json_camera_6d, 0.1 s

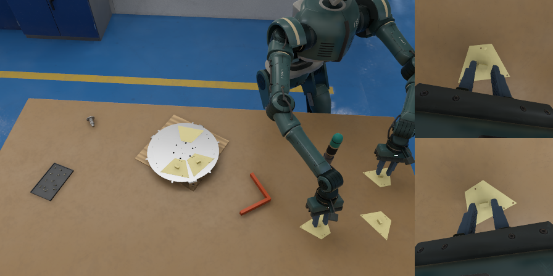R 401 300 1201, 5 79 62, -98 17 -14, 28. L 692 133 1327, -3 79 61, -99 -10 8, 29. Base. Camera 1173, 0 -61 -80
{"right": {"position": [0.401, 0.300, 1.201], "rotation": [0.213, 0.595, -0.775, -0.976, 0.172, -0.137], "gripper": 0.028}, "left": {"position": [0.692, 0.133, 1.327], "rotation": [-0.120, 0.606, -0.787, -0.992, -0.098, 0.076], "gripper": 0.029}, "base": [0.000, 0.000, 0.000]}

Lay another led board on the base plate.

{"right": {"position": [0.402, 0.308, 1.212], "rotation": [0.214, 0.593, -0.777, -0.975, 0.172, -0.137], "gripper": 0.028}, "left": {"position": [0.693, 0.142, 1.338], "rotation": [-0.120, 0.604, -0.788, -0.992, -0.098, 0.076], "gripper": 0.029}, "base": [0.000, 0.000, 0.000]}
